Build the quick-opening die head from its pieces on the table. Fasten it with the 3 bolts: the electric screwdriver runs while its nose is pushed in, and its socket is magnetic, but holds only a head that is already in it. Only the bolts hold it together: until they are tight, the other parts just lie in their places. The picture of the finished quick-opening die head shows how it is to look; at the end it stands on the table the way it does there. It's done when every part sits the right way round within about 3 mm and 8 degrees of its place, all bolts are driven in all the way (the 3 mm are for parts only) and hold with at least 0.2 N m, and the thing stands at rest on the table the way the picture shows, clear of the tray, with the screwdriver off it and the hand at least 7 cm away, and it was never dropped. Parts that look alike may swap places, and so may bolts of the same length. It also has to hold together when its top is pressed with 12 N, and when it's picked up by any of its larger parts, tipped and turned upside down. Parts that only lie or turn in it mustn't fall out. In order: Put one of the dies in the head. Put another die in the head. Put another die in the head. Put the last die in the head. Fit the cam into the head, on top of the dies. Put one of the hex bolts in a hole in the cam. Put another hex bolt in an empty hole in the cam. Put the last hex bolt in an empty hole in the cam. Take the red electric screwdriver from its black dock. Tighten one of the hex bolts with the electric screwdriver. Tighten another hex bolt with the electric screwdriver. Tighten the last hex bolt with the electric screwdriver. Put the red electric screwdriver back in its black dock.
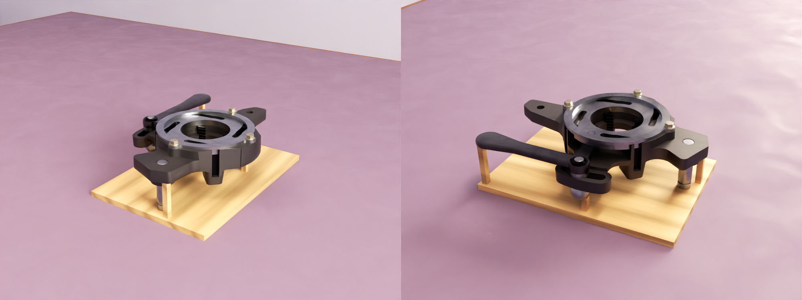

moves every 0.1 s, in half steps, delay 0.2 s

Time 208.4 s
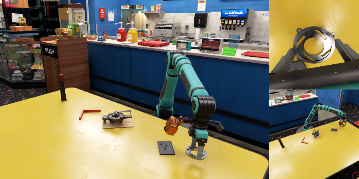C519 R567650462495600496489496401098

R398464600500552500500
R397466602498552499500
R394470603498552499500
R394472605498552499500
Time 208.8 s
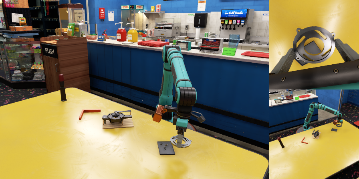C519 R553645476495600497465496406098

R396476604498552499500
R394478603498552499500
R392482603498552499500
R392486603498554499500
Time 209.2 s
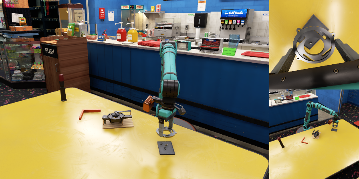C519 R537642491496600497441495420098

R392490603498554499500
R392492604497554501500
R391494606497554501500
R393496607497552501500
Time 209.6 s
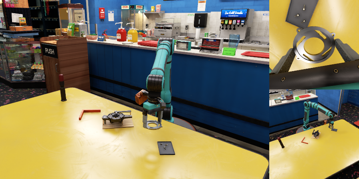C519 R521640507496600497420495440098

R393500607497552501500
R395502608497552501500
R395506608499554502500
R393508607499554502500
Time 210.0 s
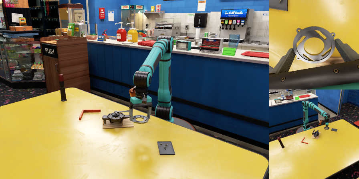C519 R505640523495600497407494464098

R392510603499554502500
R392512603497554501500
R396510600497552503500
R404510596498548504500
